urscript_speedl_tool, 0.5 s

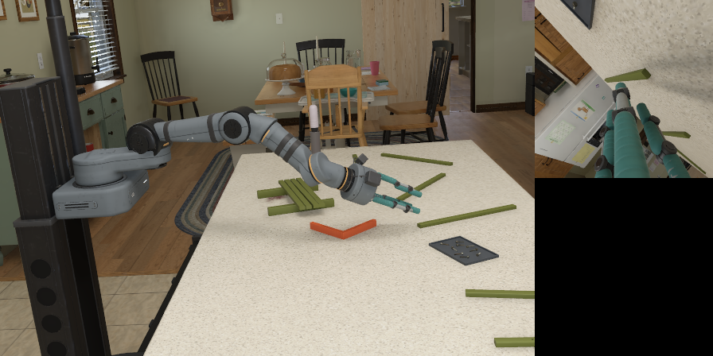R 348 558 1625, 87 45 19, -43 89 -12, 39. Base. Camera 631, -2 27 96, 100 8 0

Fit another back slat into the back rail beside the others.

speedl(in_tool([0.002, 0.004, 0.004, 0.01, 0.01, 0.03]), a=5)
rq_move(177)
set_base([0.000, 0.000, 0.000])
